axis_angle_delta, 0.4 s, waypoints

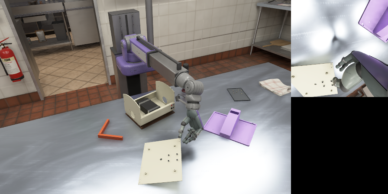R 904 -49 68, 43 -79 -43, 21 55 -80, 27, tips 15 27 122, 24 68 123, 7 68 123, -9 31 78, -18 32 70. Base. Camera 1474 -395 711, -80 26 -53, 34 94 -6

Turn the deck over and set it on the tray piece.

position: 0.5 -0.4 -1.8; rotation: 0.86 -0.50 -0.10 0.2; gripper: 2.6; thumb: 0.0 0.0 0.0; index: 0.0 0.0 0.0; middle: 0.0 0.0 0.0; ring: 0.0 0.0 -0.1; little: 0.1 0.0 0.0
base: 0.0 0.0 0.0
